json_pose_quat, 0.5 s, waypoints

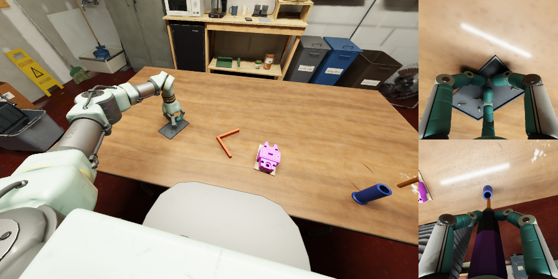R 379 -510 265, 0 0 -100, -70 -72 0, 26, tips 0 -20 144, 18 11 144, -19 12 144. L 618 327 3, 0 0 -100, 78 -63 0, 15, tips 0 16 133, 13 -8 132, -13 -8 132. Base. Camera 100 15 556, 61 14 -78, 22 -98 0
{"right": {"position": [0.379, -0.510, 0.265], "rotation": [0.001, -0.927, 0.376, 0.002], "gripper": 0.026, "thumb": [0.000, -0.020, 0.144], "index": [0.018, 0.011, 0.144], "middle": [-0.019, 0.012, 0.144]}, "left": {"position": [0.618, 0.327, 0.003], "rotation": [0.001, 0.902, 0.432, 0.000], "gripper": 0.015, "thumb": [0.000, 0.016, 0.133], "index": [0.013, -0.008, 0.132], "middle": [-0.013, -0.008, 0.132]}, "base": [0.000, 0.000, 0.000]}

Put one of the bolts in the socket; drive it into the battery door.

{"right": {"position": [0.379, -0.510, 0.266], "gripper": 0.011, "thumb": [-0.001, -0.003, 0.135], "index": [-0.013, 0.000, 0.123], "middle": [0.015, -0.004, 0.119]}, "left": {"position": [0.617, 0.326, -0.001], "rotation": [0.001, 0.902, 0.432, -0.001], "gripper": 0.001, "thumb": [0.000, 0.011, 0.129], "index": [0.007, -0.004, 0.128], "middle": [-0.006, -0.004, 0.128]}}
